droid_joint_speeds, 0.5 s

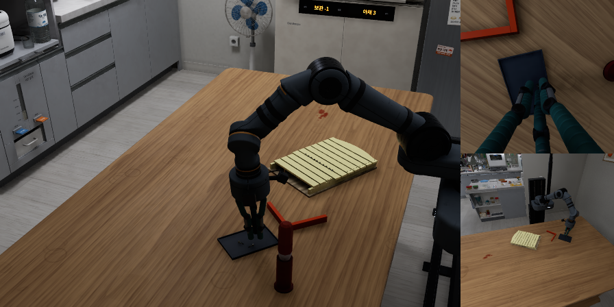R joints -4 -20 51 85 -19 58 -69, 592 160 46, -7 -8 -99, -98 19 5, 14. Torso joints 710. Base. Camera 192 1249 945, 34 -80 -49, -92 -39 -2

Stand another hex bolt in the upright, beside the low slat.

[0.32, -0.31, -0.20, 0.57, 0.90, -1.04, -0.25, 0.89, 0.000, 0.000, 0.000, 0.000]
